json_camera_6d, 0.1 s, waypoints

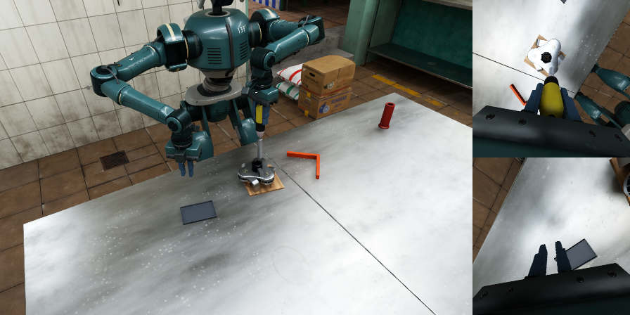R -171 52 1098, 3 79 62, 98 9 -16, 17. L 84 -133 1078, 2 79 61, -63 -46 62, 33. Base. Camera 806, -3 -79 -62
{"right": {"position": [-0.171, 0.052, 1.098], "rotation": [0.179, -0.609, 0.773, 0.984, 0.090, -0.157], "gripper": 0.017}, "left": {"position": [0.084, -0.133, 1.078], "rotation": [-0.773, 0.403, -0.489, -0.634, -0.464, 0.619], "gripper": 0.033}, "base": [0.000, 0.000, 0.000]}

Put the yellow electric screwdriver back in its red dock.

{"right": {"position": [-0.171, 0.052, 1.098], "rotation": [0.179, -0.608, 0.773, 0.984, 0.090, -0.157], "gripper": 0.017}, "left": {"position": [0.122, -0.176, 1.069], "rotation": [-0.773, 0.400, -0.492, -0.634, -0.459, 0.622], "gripper": 0.000}, "base": [0.000, 0.000, 0.000]}
